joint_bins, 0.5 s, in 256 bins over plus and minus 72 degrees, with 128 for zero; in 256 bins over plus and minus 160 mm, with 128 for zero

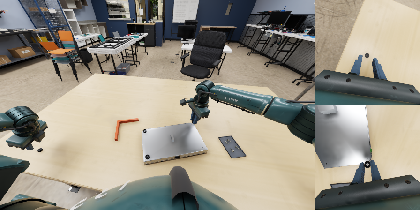R joints 82 25 -94 77 -95 82 -63, 532 -119 73, 0 1 -100, 90 43 0, 18. L joints 73 103 -98 108 -122 76 112, 260 625 69, -8 47 -88, 99 13 -3, 30. Torso joints 350. Base. Head 10 41. Camera 113 15 526, 74 13 -66, 17 -98 0

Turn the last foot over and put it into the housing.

129 128 128 128 128 129 128 33 126 125 124 121 126 122 133 69 125 128 128 128 128 128
